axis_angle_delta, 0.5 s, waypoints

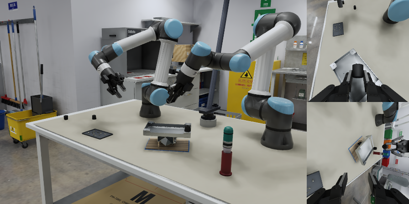R 447 -298 238, 1 77 -63, 1 63 77, 49. L 393 17 238, 1 -53 -85, -99 11 -8, 25. Camera 1437 778 503, -74 -63 -22, -65 76 0

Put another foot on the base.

right position: 2.5 -18.7 -4.3; rotation: -1.00 0.01 0.03 19.8
left position: -4.5 2.0 -3.0; rotation: 0.98 -0.17 -0.12 35.0; gripper: 0.0
